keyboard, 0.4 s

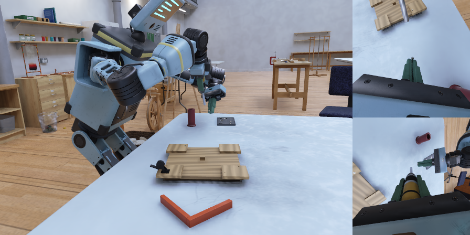R 99 137 1079, 14 84 52, 25 -54 81, 30. L 152 276 1210, -21 74 -63, -75 29 60, 2. Base. Camera 385, -1 24 97, 100 4 0

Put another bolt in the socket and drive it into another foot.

R> x29 L> a21 r16 s36 k1 q16 j17 x1
